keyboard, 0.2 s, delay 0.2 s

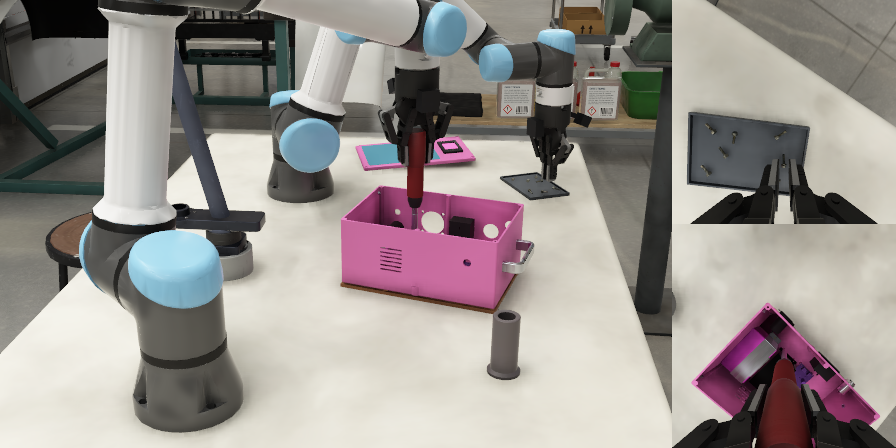R 130 471 1477, 0 100 0, 93 0 36, 37. L 454 632 1837, 2 100 0, 40 0 -92, 9. Camera 690, -1 38 93, 100 2 0

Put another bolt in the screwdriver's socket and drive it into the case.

R> f2 s1 x10 L> f11
